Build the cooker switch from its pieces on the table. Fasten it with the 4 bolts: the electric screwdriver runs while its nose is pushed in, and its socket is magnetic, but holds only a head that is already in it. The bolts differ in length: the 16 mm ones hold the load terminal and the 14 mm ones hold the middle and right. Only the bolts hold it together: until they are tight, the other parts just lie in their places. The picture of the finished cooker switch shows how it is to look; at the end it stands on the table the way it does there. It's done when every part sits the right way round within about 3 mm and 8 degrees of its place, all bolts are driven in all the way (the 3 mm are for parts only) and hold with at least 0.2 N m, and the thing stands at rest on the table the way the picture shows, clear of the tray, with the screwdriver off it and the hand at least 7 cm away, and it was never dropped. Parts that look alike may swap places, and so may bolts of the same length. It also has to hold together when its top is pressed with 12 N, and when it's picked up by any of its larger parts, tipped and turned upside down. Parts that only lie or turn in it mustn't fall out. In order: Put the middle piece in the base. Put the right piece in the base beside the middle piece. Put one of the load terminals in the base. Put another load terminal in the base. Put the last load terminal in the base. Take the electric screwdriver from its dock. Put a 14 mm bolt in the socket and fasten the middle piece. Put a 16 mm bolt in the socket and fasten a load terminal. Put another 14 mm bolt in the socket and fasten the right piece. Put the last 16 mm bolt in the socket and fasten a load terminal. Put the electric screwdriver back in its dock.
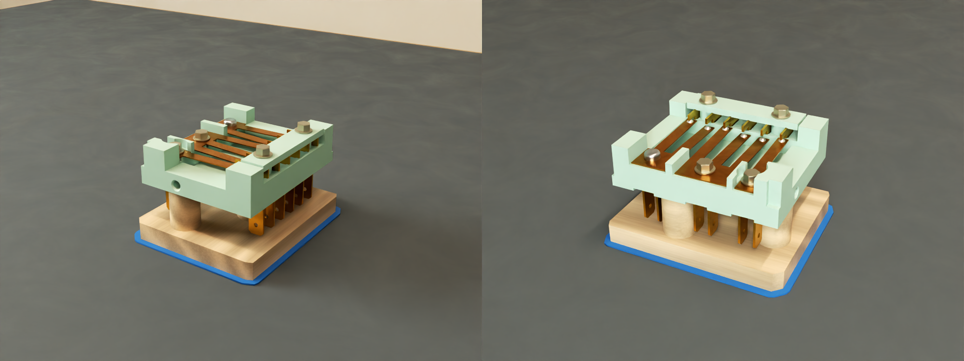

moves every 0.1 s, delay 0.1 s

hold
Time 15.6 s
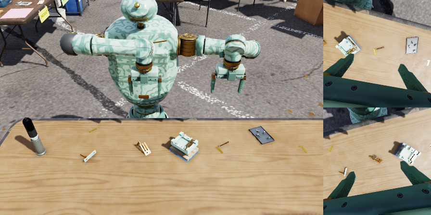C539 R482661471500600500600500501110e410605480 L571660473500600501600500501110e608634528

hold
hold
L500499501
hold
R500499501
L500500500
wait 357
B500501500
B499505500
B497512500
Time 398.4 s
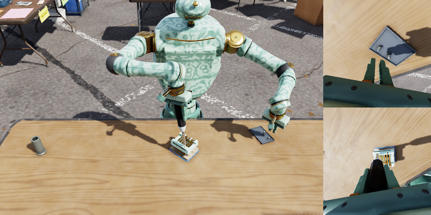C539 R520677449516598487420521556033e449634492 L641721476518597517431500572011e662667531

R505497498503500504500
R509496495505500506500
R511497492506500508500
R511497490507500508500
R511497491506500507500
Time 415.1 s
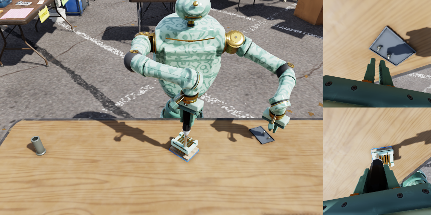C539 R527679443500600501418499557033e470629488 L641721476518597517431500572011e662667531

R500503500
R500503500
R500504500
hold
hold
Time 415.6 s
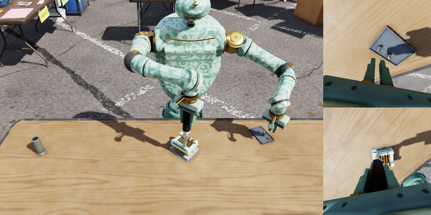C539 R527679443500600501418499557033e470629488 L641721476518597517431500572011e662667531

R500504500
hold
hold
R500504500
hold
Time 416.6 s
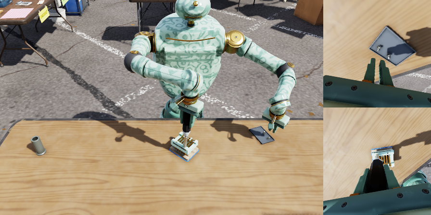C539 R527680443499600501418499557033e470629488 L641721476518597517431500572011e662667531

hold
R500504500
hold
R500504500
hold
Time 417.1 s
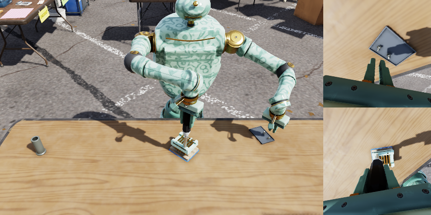C539 R527681443499600501418499557033e470630488 L641721476518597517431500572011e662667531

R500504500
hold
R500504500
hold
R500504500
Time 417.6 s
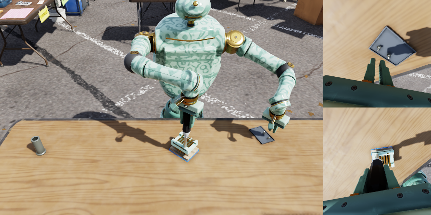C539 R527681443499600501418499557033e470630488 L641721476518597517431500572011e662667531

hold
R499504500
hold
R500504500
R500504500
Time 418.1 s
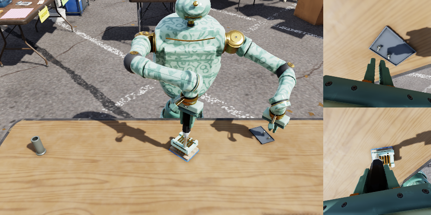C539 R527681443500600500418499557033e470630488 L641721476518597517431500572011e662667531

hold
R500505500
hold
hold
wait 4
Re501487502
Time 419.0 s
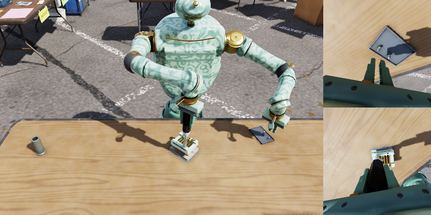C539 R527681443499600500418499557033e470630488 L641721476518597517431500572011e662667531

hold
hold
hold
hold
hold
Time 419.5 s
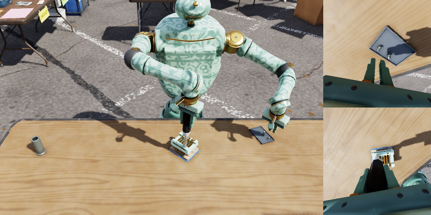C539 R527681443499600501418499557033e471626488 L641721476518597517431500572011e662667531

hold
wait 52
R500503500 L500502499
R499502500 L499506499
R499499500 L498511498500501500500
R500495500 L497516498
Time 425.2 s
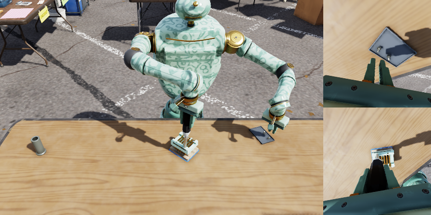C539 R527681443500600501418500557033e470626488 L641724475518597517431500573011e661668531

R500491500 L497517498500501500500
R500485500 L498514499
R500477500 L500508500
R500475501 L501505501
R500480500 L502504501
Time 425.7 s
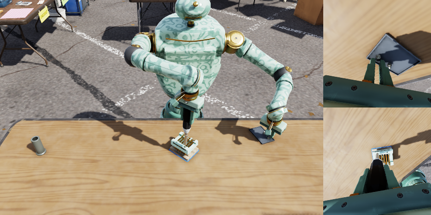C539 R527673443500600501418499557033e471621489 L640730475518597518432499573011e660672531

R500488499 L501503501
L500502502
L500502503
hold
hold
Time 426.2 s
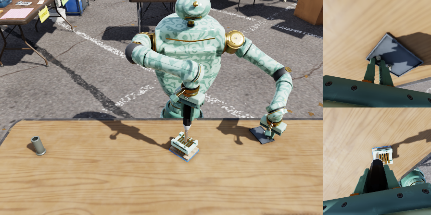C539 R527670443500600501418499557033e472620490 L641732475518597517432500573011e660672531

hold
hold
hold
hold
hold
hold
L500500501500500500489
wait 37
R502497501500500498500 L500497500
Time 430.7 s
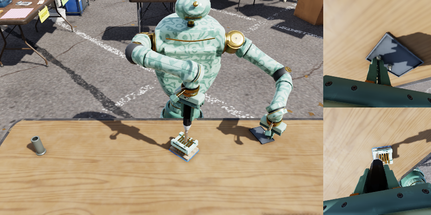C539 R527670443500600501418499557033e472620490 L641732475518597517432499573004e660672531

R507495501502500495500 L500493500
R515493501504500490500 L499486500499500500500
R523491501505500485500 L498479500
R529488501506500480500 L491474497496501502500
R533485501508500477500 L481473494492502505500
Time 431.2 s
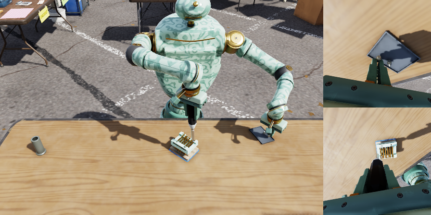C539 R535668443517598507419510558033e473624489 L640725475518597516432500573004e661669531

R534483502509500476500 L470473489487503507500
R535481501508500475500 L462475485483504509500
R534483500508500476500 L457475482481505511500
R532487500507500479500 L455474481480505511500
R528494501505501483500 L456473481479505511500
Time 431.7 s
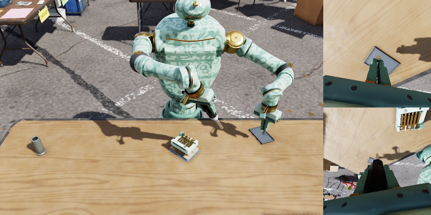C539 R552660442556580521429534561033e479632487 L622712467503599488436512576004e662668531

R524501503504501488500 L456471481478505511500
R519505505502500493500 L456471482479505510500
R514508507 L457473483480505509500
R509508506500500499500 L464477485483504508500
R506506505 L474484490488503506500
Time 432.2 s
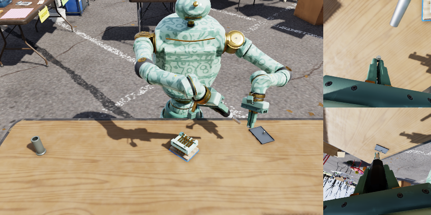C539 R563662444567570524434541563033e481638487 L599697458484587453440529574004e658673529

R504502504 L485491495492502504500e494510500
R502500502
L499498501
hold
hold
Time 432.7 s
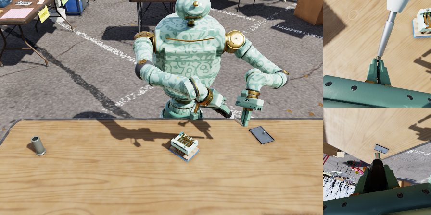C539 R565664445567570524434541563033e482639487 L594694455479581446440533573004e656676528

R499498501500500499500
hold
hold
hold
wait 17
L500497501
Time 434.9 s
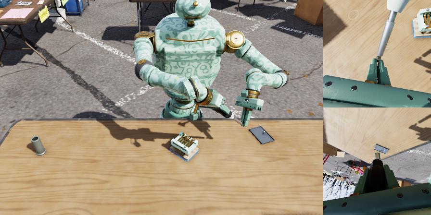C539 R564664445568570524435542563033e481639487 L594694455479581446440533573004e656676528

L500496501
L499496501
L497498501
L497498501
L498497500
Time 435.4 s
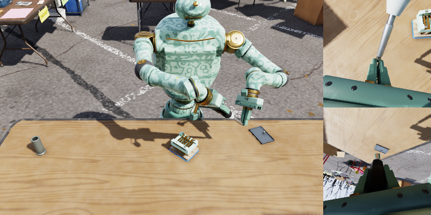C539 R564664445568570524435542563033e481639487 L593693456479581446440533573004e656675528

L498497500
L498497500
R500499501 L498497500
R500498501 L500498501500500500500
R500499501
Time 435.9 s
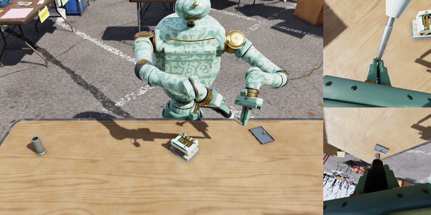C539 R564664445568570524435542563033e481639487 L593692455480582446440533573004e655675527

hold
hold
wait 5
L499499501499500501500
hold
L499500500
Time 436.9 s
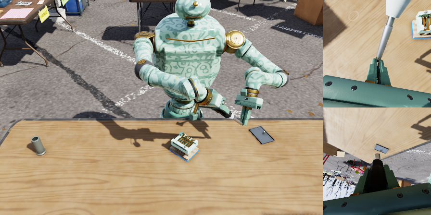C539 R564664445568569524435542563033e481639487 L593692455479581446440533573004e656675527

L499501499
L498501499
L499501500501500499500
L500500500502499497500
L500499501503498496500
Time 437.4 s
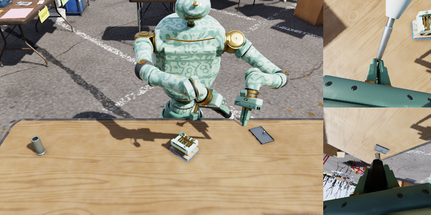C539 R564664445567570524435541563033e481639487 L592693455481582447440533573004e655675526

L500498502504497495500
L501497503505497494500
L501496503505497494500
L499496502504498495500
L497495500502499497500
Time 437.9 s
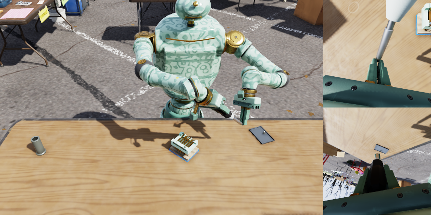C539 R564664445568569524435541563033e481639487 L593692456491588453439533572004e652671519

L497496500
L497496500
L497496500
hold
L499498501
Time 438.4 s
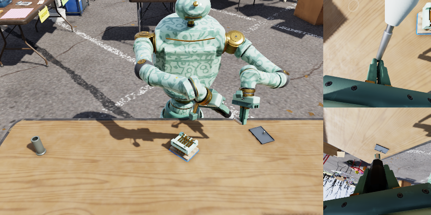C539 R564663445568570524435541563033e481639487 L592691455493588454440533572004e651670517

L500499502
L501500502
L502501502
hold
hold
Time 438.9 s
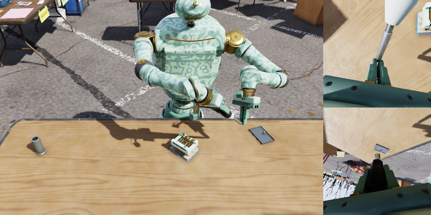C539 R564664445568569524435541563033e481639487 L592692456492588453440533572004e652670519

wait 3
L500500501500500500514
hold
L500500501
hold
hold
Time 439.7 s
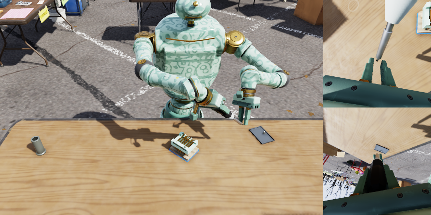C539 R564664445568570524435542563033e481639487 L592692456492588453440533572018e652670519

hold
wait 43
R499497501
R496495500 L500494503
R492493500500500500500 L500488506
R483492503499500503500 L500479510
